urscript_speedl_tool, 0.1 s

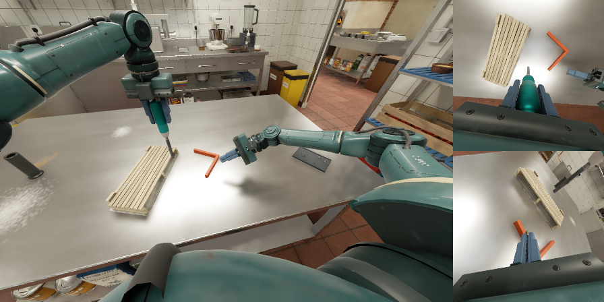R -12 428 429, -87 48 -9, -47 -76 46, 2. L -198 232 402, 0 100 0, 100 0 9, 35. Base. Head -21 42. Camera 505, 0 67 74, 100 0 0

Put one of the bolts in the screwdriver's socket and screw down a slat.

speedl(in_tool([0.081, 0.072, 0.188, -0.34, 0.39, 1.64]), a=5) # right
rq_move(255) # right
speedl(in_tool([0.000, 0.000, 0.000, 0.00, 0.00, 0.00]), a=5) # left
rq_move(255) # left
set_base([0.000, 0.000, 0.00])
set_head([0.00, 0.00])
